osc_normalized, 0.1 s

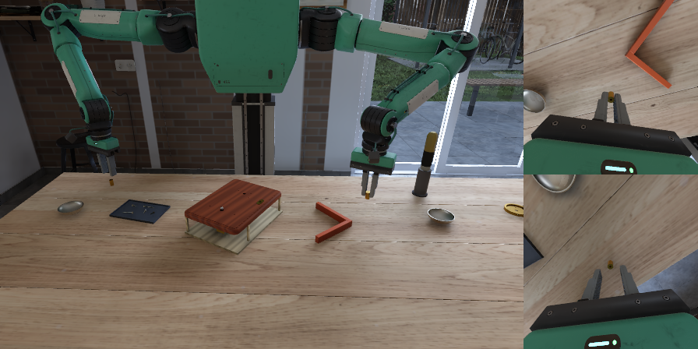R 261 -481 56, 1 0 -100, -50 -86 0, 35. L 431 359 80, -1 0 -100, -45 -89 0, 11. Base. Camera 1284 93 537, -90 -4 -43, -4 100 -1

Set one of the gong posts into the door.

[0.003, -0.002, -0.002, 0.000, 0.000, 0.000, 0.37, 0.043, -0.124, 0.027, 0.002, 0.000, 0.044, 1.00, 0.000, 0.000, 0.000]
